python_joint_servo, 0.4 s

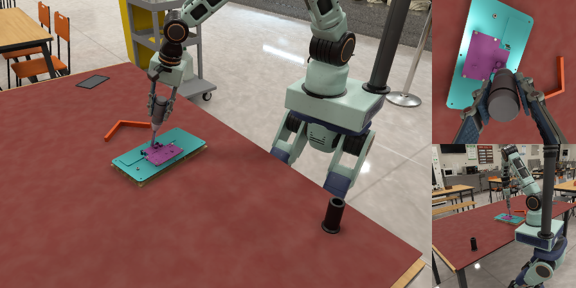R joints 6 33 -35 102 12 37 105, 469 -343 177, 9 -29 -95, 52 -81 29, 36. Torso joints 330. Base. Camera 1048 390 671, -63 -54 -56, -65 76 -1
arm.servo_j([0.104, 0.571, -0.607, 1.778, 0.212, 0.641, 1.835])
arm.gripper.move(0.036)
torso.move(0.330)
base.move(0.000, 0.000, 0.000)

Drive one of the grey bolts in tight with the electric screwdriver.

arm.servo_j([0.186, 0.600, -0.567, 1.683, 0.247, 0.750, 1.779])
arm.gripper.move(0.020)
